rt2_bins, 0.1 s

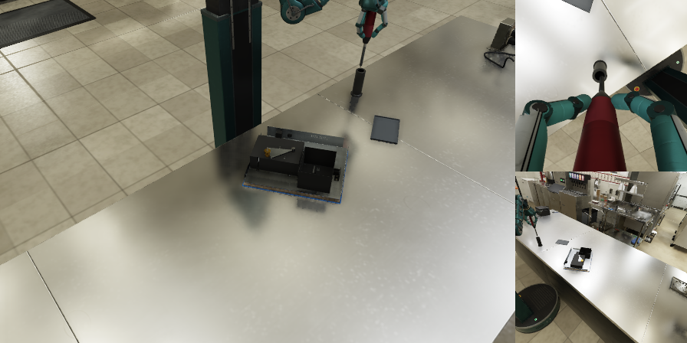R 362 252 267, 1 0 -100, -93 -37 -1, 29, tips 0 -22 152, 20 11 152, -20 11 152. Base. Camera 1154 -1003 932, -54 48 -69, 67 74 0

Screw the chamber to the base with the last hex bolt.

0 134 116 129 129 128 115 231 128 128 128 128 128 128 128 128 128 128 128 128
